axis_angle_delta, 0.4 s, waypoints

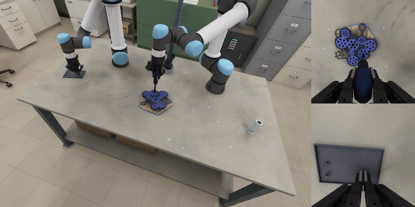R 355 -638 28, 0 0 -100, -40 92 0, 2. L 342 -4 199, 0 0 -100, -34 -94 0, 30. Camera 1088 195 796, -65 -16 -75, -32 95 7

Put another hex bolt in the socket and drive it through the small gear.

right position: 0.0 0.0 0.0; gripper: 0.0
left position: 0.0 0.0 -0.4; rotation: -0.96 -0.11 0.24 0.4; gripper: 2.0
